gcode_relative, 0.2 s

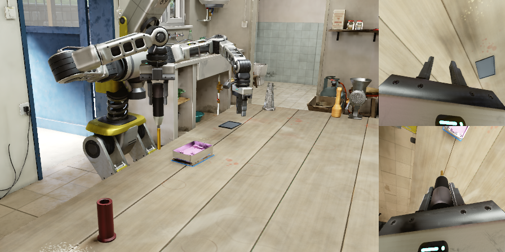R 332 -288 283, -1 2 -100, 86 51 0, 36. L 432 259 132, 1 0 -100, -70 71 -1, 40. Base. Camera 967 -1302 553, -44 85 -29, 89 46 1

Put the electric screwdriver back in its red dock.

T1 G91 G1 X6.1 Y-36.9 Z0.5 A-0.1 B-0.3 C-9.7 S26.5
